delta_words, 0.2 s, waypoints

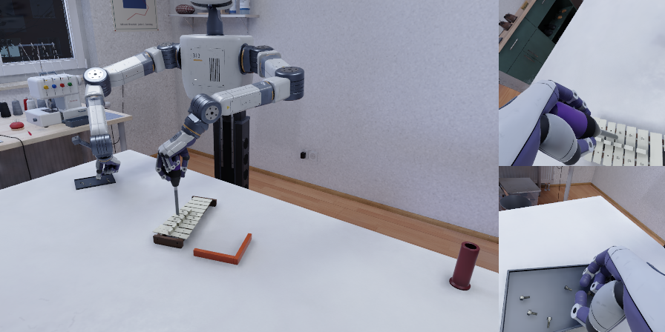R -597 601 1329, -32 95 3, 8 0 100, 0, tips 17 36 106, 19 58 108, 6 44 74, -10 40 66, -21 39 59. L -221 430 978, 1 100 -1, 94 -1 35, 27, tips 14 -23 124, 24 -65 125, 5 -65 125, -10 -44 56, -22 -42 51. Base. Camera 617, 0 38 93, 100 -1 0

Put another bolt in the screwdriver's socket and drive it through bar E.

R right 0 close 1t500500500i499500500m500500500r500499500l500500499 L right 9 up 4 near 2 ccw 9 close 15t502465487i498516494m500514494r500500500l500500501 B500500500
